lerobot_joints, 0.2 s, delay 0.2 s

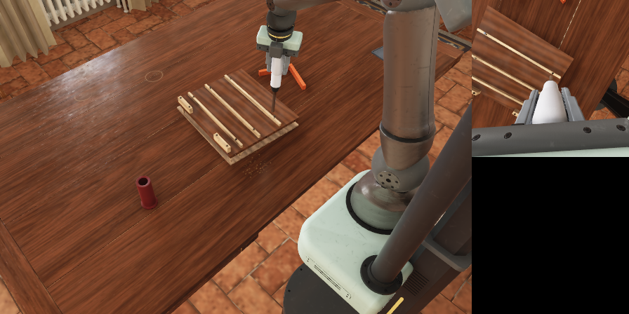R joints -8 11 -16 114 -2 52 53, 474 -75 250, 6 -9 -99, -87 -50 0, 34. Torso joints 488. Base. Camera -118 625 963, 47 -43 -77, -68 -74 0
{"j1.pos": -7.5, "j2.pos": 11.0, "j3.pos": -16.5, "j4.pos": 113.9, "j5.pos": -2.3, "j6.pos": 51.6, "j7.pos": 53.1, "grip.pos": 31, "t1.pos": 488.2, "forward.pos": 0.0, "left.pos": 0.0, "turn_left.pos": 0.0}

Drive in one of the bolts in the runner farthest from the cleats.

{"j1.pos": -6.3, "j2.pos": 11.1, "j3.pos": -17.1, "j4.pos": 114.0, "j5.pos": -2.1, "j6.pos": 51.3, "j7.pos": 51.2, "grip.pos": 22, "t1.pos": 488.3, "forward.pos": 0.0, "left.pos": 0.0, "turn_left.pos": 0.0}
